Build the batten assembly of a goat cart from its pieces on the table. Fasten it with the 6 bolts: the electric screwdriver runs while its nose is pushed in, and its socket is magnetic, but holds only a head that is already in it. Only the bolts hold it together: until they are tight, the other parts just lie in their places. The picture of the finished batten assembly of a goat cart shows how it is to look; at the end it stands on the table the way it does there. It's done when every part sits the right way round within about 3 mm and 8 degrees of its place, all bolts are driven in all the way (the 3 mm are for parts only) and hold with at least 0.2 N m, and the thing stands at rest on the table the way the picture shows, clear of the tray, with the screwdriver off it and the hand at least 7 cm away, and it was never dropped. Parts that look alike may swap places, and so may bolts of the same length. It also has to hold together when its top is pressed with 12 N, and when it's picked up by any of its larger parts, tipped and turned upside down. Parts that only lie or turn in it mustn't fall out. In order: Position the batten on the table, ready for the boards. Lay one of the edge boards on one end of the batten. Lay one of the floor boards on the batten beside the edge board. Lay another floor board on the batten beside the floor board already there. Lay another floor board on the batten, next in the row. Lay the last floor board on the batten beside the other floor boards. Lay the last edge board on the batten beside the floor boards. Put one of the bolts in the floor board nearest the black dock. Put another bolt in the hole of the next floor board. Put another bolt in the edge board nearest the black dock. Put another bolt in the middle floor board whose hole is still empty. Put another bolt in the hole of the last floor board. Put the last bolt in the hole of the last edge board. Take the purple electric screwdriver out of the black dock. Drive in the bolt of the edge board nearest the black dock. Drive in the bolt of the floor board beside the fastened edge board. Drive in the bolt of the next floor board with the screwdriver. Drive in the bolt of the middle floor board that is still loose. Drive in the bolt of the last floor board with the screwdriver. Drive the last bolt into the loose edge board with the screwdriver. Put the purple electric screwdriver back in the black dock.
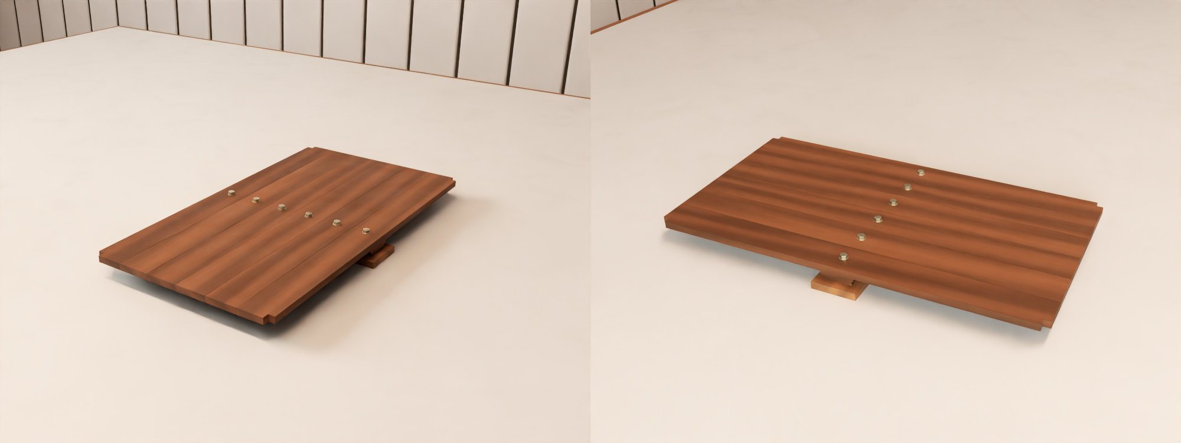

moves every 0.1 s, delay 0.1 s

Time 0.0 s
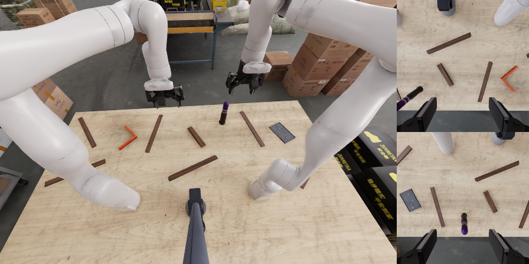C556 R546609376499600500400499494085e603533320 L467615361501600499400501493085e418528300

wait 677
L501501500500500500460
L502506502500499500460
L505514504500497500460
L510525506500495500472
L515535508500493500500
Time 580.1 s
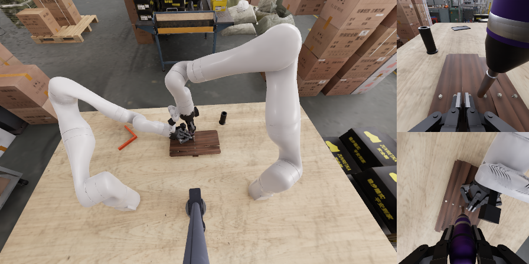C556 R490658364510599502461503592033e546542339 L490694372583555506507500400006e362600368

R501502493
R500501495
R500501497
hold
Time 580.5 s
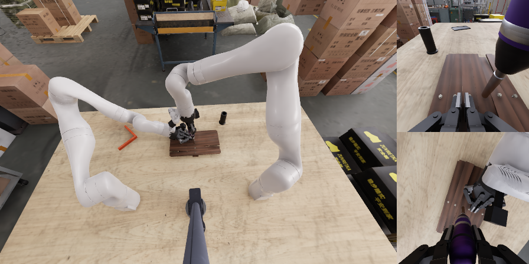C556 R490659362510599502461502592033e546542338 L490694372583555506507500400006e362600368

hold
R501501500
hold
R501502500
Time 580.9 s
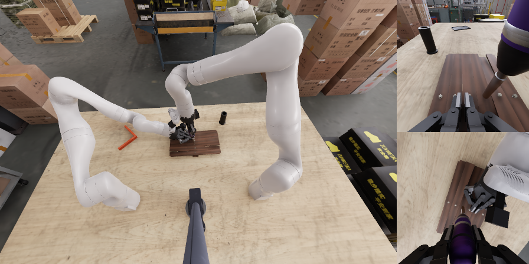C556 R490660361510599502460503592033e546542338 L490694372583555506507500400006e362600368

hold
R503502500500500502500
R507502500500500505500
R510503500499500507500
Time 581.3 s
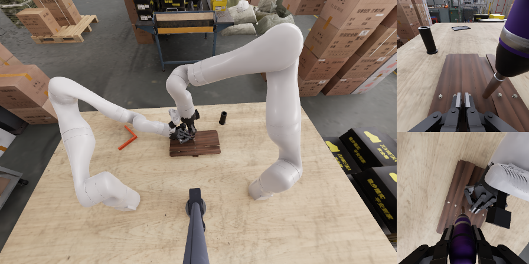C556 R491660361509600502460502592033e547541338 L490694372583555506507500400006e362600369

R508502501499500507500
R506503500
R502502499500500502500
hold
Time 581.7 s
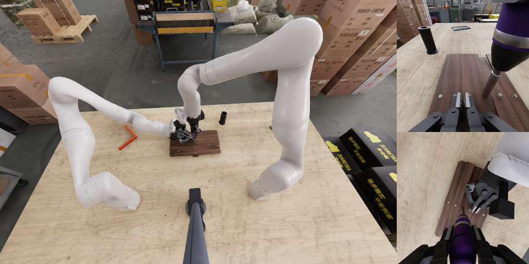C556 R494661362501600501460499592033e554538336 L490694372583555506507500400006e362600369

hold
R500502500
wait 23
R500504500
R500506500
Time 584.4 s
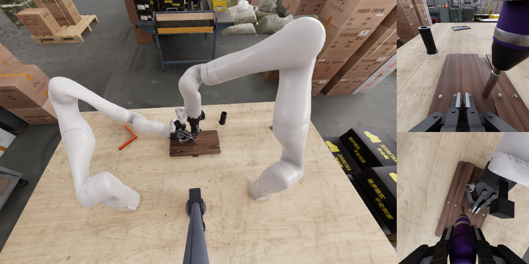C556 R494661362501600501460499592033e555538336 L490694372583555506507500400006e362600369

R500507500
hold
hold
hold
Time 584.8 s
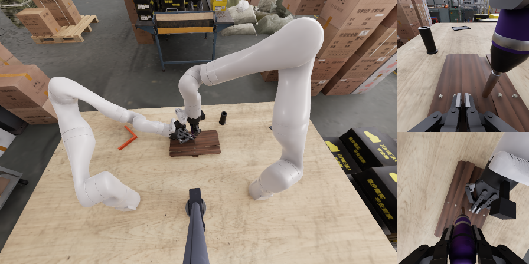C556 R494662362501600501460499592033e554539337 L490694372583555506507500400006e362600369

hold
hold
R500505499
hold
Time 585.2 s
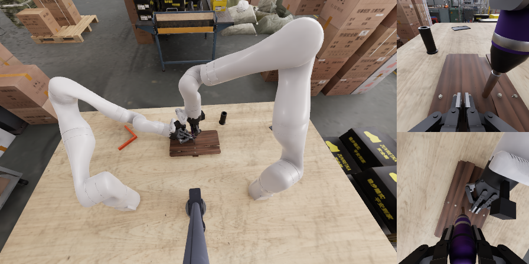C556 R494662362501600501460499592033e554539336 L490694372583555506507500400006e362600369

hold
hold
R500505500
hold
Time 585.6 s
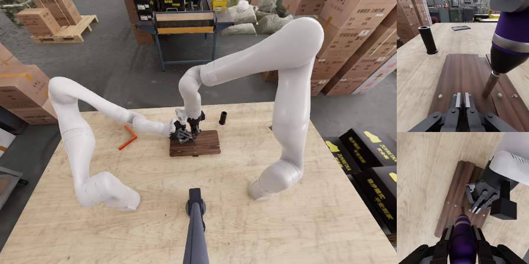C556 R494662361501600502460499592033e554538336 L490694372583555506507500400006e362600369

hold
hold
hold
hold
